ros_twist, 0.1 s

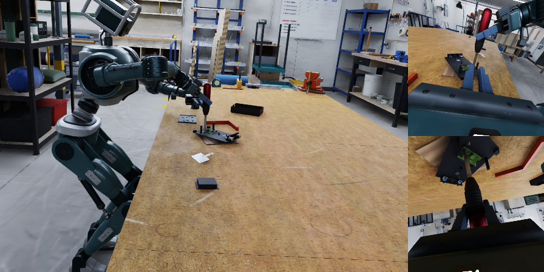R 493 -90 169, 78 14 -61, -17 98 0, 34. L 459 71 114, 19 -98 -5, -98 -19 1, 12. Base. Camera 434 -1712 511, 3 95 -30, 100 -1 6

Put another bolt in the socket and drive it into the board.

right_twist: {linear: {x: 0.001, y: 0.001, z: -0.005}, angular: {x: 0.00, y: 0.00, z: 0.00}}
right_gripper: {position: 0.000}
left_twist: {linear: {x: 0.000, y: 0.000, z: 0.000}, angular: {x: 0.00, y: 0.00, z: 0.00}}
left_gripper: {position: 0.012}
cmd_vel: {linear: {x: 0.000, y: 0.000}, angular: {z: 0.00}}
